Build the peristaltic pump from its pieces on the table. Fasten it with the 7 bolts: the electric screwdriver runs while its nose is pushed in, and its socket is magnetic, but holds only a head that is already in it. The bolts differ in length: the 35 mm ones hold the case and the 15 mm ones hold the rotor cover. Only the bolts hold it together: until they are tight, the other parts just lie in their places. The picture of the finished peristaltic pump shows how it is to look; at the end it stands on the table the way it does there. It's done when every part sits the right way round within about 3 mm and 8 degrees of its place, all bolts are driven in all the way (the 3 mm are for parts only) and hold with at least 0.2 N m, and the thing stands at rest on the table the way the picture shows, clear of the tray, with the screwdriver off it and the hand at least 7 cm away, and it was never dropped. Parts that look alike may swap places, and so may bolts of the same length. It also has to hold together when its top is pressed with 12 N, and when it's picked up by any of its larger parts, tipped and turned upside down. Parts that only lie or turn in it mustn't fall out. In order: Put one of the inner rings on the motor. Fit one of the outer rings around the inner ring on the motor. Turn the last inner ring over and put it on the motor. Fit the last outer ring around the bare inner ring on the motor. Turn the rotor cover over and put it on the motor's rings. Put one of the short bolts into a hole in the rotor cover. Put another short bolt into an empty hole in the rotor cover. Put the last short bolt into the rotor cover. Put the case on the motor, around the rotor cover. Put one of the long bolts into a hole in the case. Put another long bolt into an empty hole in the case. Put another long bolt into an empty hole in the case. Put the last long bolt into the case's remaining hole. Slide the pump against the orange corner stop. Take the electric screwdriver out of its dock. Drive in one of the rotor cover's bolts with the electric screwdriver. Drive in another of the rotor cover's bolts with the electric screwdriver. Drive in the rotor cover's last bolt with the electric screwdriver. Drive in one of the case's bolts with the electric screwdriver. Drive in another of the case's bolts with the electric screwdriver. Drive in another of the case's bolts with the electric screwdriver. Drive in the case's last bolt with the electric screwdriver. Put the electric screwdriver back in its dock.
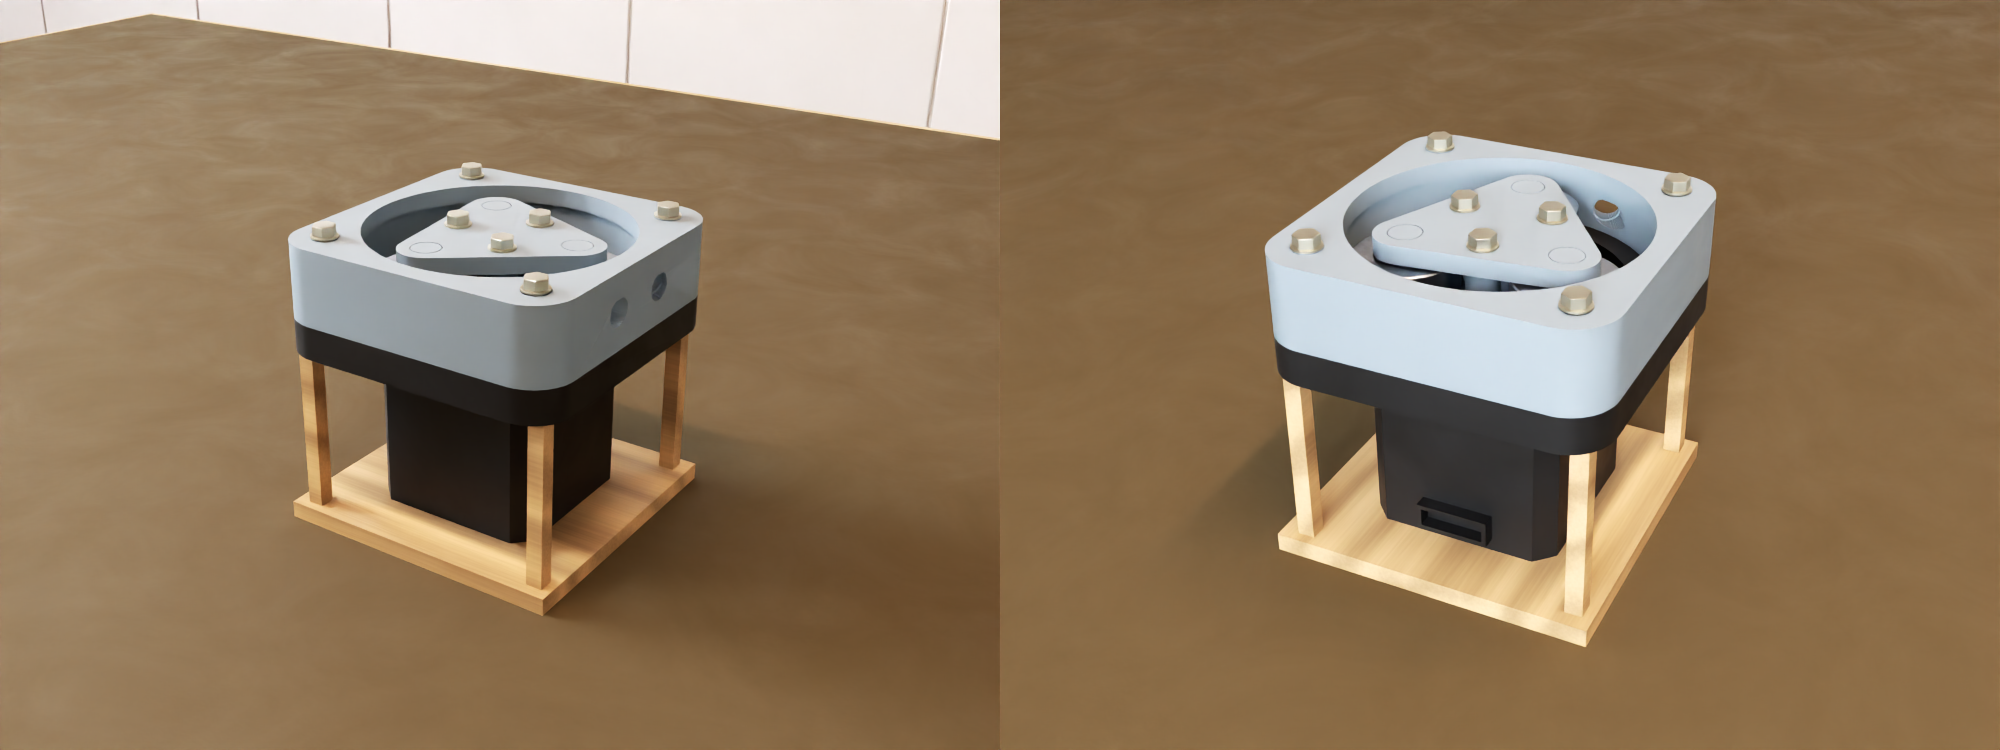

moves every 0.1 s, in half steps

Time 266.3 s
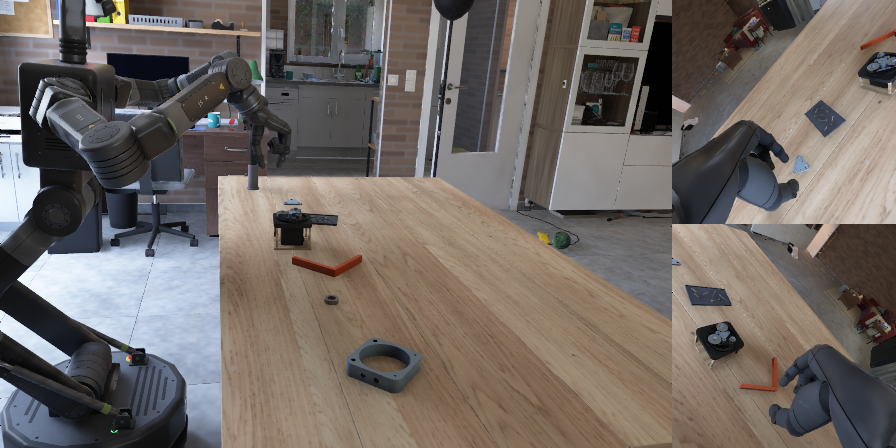C518 R468562566500600500585500553015t515526624i515568626m507543574r490540566l479539559e405548496 L437563706499600500401499513013t515473624i516432626m506457574r490460566l479461560e351545744

hold
hold
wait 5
Rt500498501i500503501
Rt500488502i499513502
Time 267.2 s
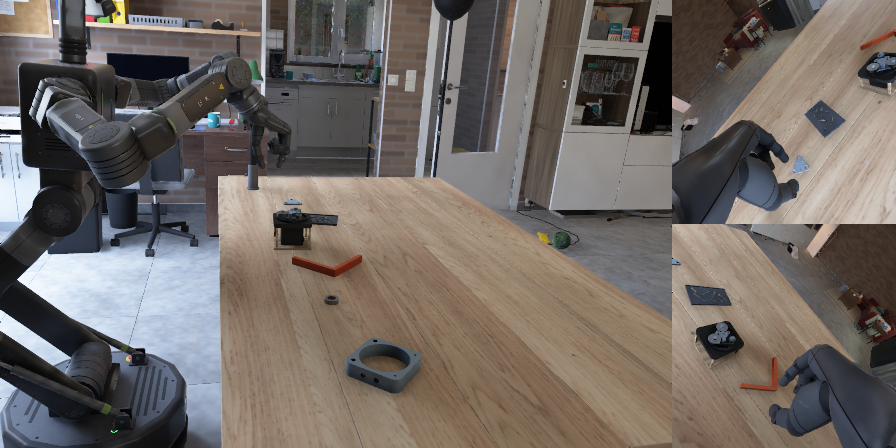C518 R468562566500600500585500553016t515526624i515569626m507543574r490540566l479539559e405548496 L437563706499600500401499513013t515473624i516432626m506457574r490460566l479461560e351545744

Rt500475502i499526501
Rt500468499i500530498
Rt500474496i501523496
hold
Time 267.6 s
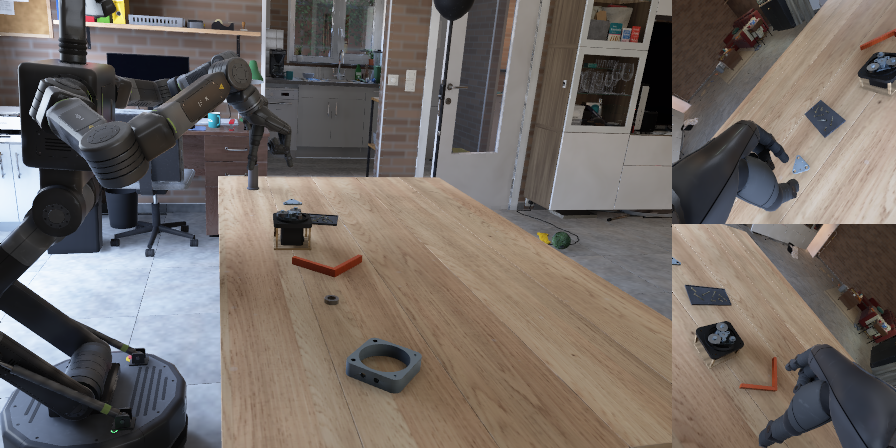C518 R468562566500600500585500553064t515494625i515601625m507543574r490540566l479539559e405548496 L437563706499600500401499513013t515473624i516432626m506457574r490460566l479461560e351545744

hold
hold
hold
hold
R499500497t500509502i500497501
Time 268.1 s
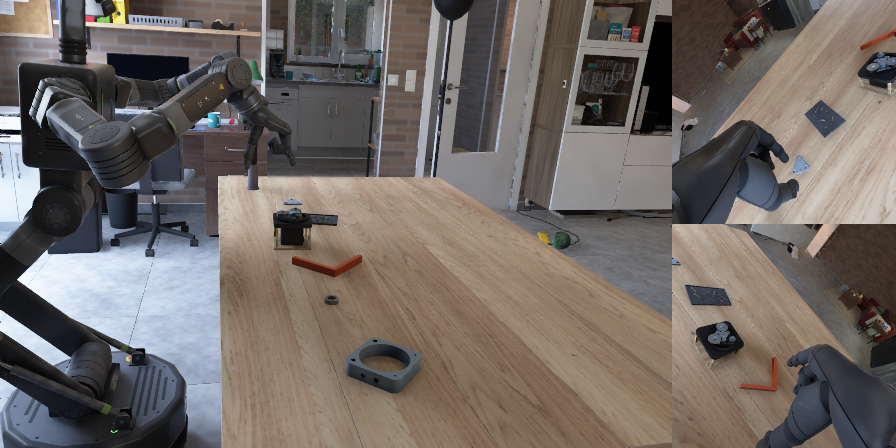C518 R468562566500600500585500553072t515488623i515606624m507543574r490540566l479539559e405548496 L437563706499600500401499513013t515473624i516432626m506457574r490460566l479461560e351545744

R505506493500504500500t501514502i500492502
R511514488500508500500t501515499i500489501
R519524479500514500500t500512494i500487499
R528536471500518500500t500511488i500489494
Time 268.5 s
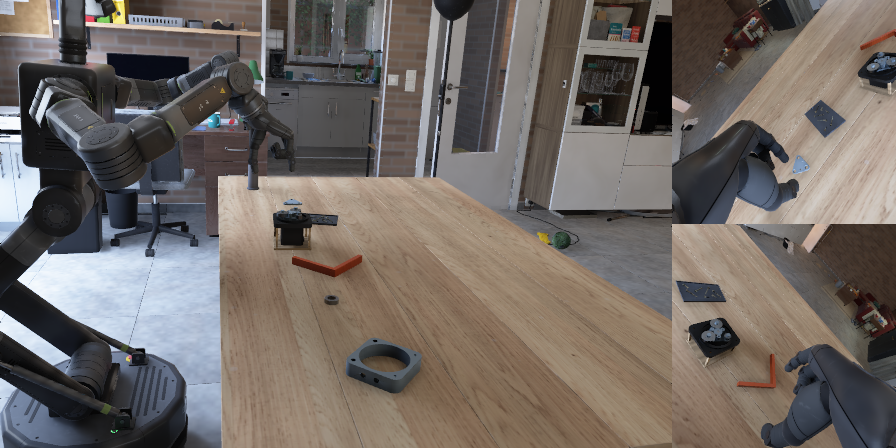C518 R471565564500600500587500549048t515505622i515593625m507543574r490540566l479539559e405549496 L437563706499600500401499513013t515473624i516432626m506457574r490460566l479461560e351545744

R538550459500526500500t500511485i500488486
R546560451500530500500t501510488i501489484
R553566449501534498500t500505493i501490489
R553568449499534497500t500503498i500497496
